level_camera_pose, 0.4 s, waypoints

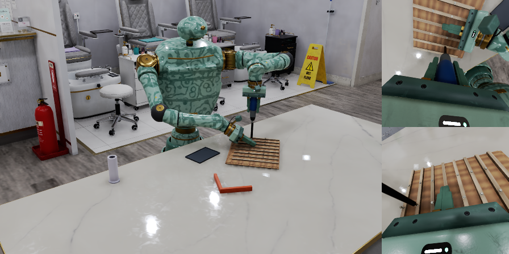R 306 784 1709, 85 48 -20, -22 0 -98, 0. L 309 634 1785, 0 100 -2, -97 0 23, 34. Base. Camera 816, 0 38 93, 100 0 0
R576696677585548480478500402000 L577658696500600498403500523034 B500500500

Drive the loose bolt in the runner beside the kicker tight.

R576698677584550481477500403000 L577659696500600498403500523000
